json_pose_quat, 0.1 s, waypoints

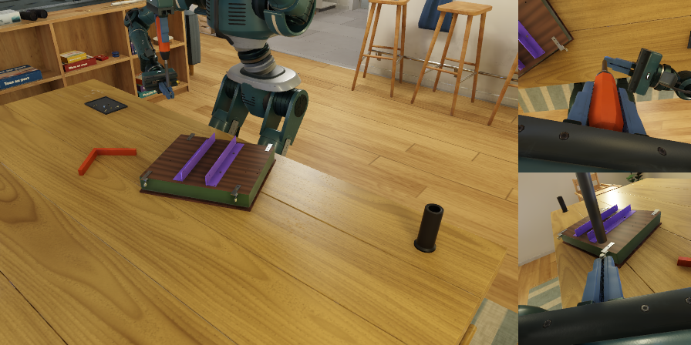R 327 -61 133, 33 91 -23, 94 -34 0, 2. L 336 -51 322, 0 -1 -100, -34 -94 0, 30. Base. Camera 1159 1033 661, -65 -55 -52, -65 76 0
{"right": {"position": [0.327, -0.061, 0.133], "rotation": [0.356, -0.644, -0.449, -0.507], "gripper": 0.002}, "left": {"position": [0.336, -0.051, 0.322], "rotation": [0.002, 0.985, -0.173, 0.002], "gripper": 0.030}, "base": [0.000, 0.000, 0.000]}

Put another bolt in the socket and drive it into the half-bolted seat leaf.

{"right": {"rotation": [0.355, -0.647, -0.447, -0.506], "gripper": 0.000}, "left": {"position": [0.334, -0.051, 0.320], "gripper": 0.001}, "base": [0.000, -0.001, 0.000]}
